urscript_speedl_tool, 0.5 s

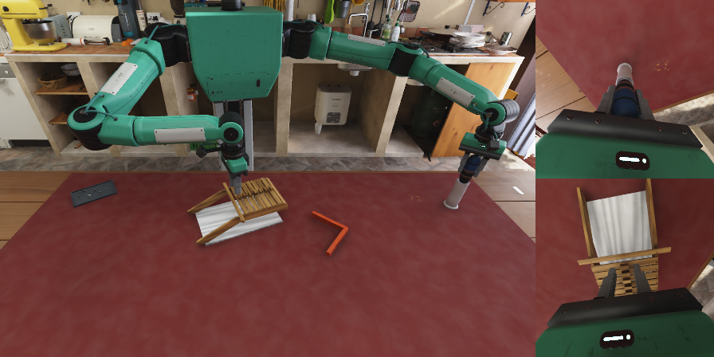R -100 565 714, -1 100 0, -42 0 91, 32. L 683 543 781, 0 100 0, -81 0 58, 36. Base. Camera 700, 0 60 80, 100 -1 0

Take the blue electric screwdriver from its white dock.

speedl(in_tool([0.170, 0.085, 0.008, -0.01, -0.01, -0.55]), a=5) # right
rq_move(233) # right
speedl(in_tool([-0.002, 0.001, -0.115, 0.00, 0.00, 0.00]), a=5) # left
rq_move(255) # left
set_base([0.000, 0.000, 0.000])
